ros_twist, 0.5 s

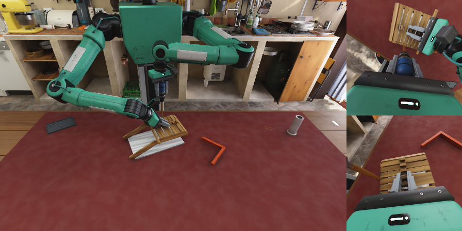R 472 -10 99, -13 74 -66, 98 17 0, 17. L 400 -15 244, 0 -1 -100, 29 -96 1, 36. Base. Camera 1194 -165 700, -77 21 -60, 25 97 1

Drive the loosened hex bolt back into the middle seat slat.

right_twist: {linear: {x: 0.000, y: 0.003, z: -0.003}, angular: {x: 0.00, y: 0.00, z: 0.00}}
right_gripper: {position: 0.000}
left_twist: {linear: {x: 0.000, y: 0.000, z: -0.015}, angular: {x: 0.00, y: 0.00, z: 0.00}}
left_gripper: {position: 0.026}
cmd_vel: {linear: {x: 0.000, y: 0.000}, angular: {z: 0.000}}
